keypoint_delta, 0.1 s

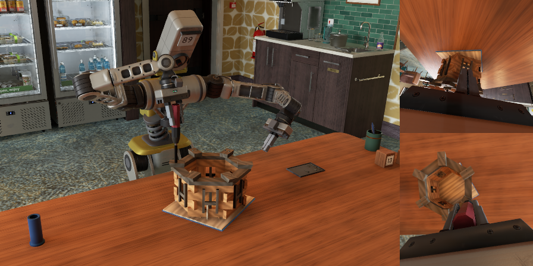R -77 485 1453, 19 95 -23, -77 0 -64, 30. L 277 655 1627, -53 75 -39, 58 0 -81, 2. Base. Camera 827, 0 34 94, 100 -1 0

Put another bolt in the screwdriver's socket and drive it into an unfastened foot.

R501505499475499483521500521 L500500500498501503503501496 B500500500
